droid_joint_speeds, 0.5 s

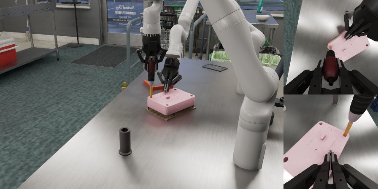R joints -21 55 -51 118 -28 11 107, 435 -31 91, 1 71 -70, 100 0 1, 2. L joints 15 34 -29 81 16 69 22, 488 59 219, -1 -1 -100, -92 -39 1, 29. Camera 152 1186 579, 29 -87 -39, -95 -32 0

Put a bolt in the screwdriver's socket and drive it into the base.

[0.00, 0.00, 0.00, 0.00, 0.00, 0.00, 0.00, 1.00, 0.00, 0.00, 0.00, 0.01, 0.00, -0.01, 0.00, 1.00]
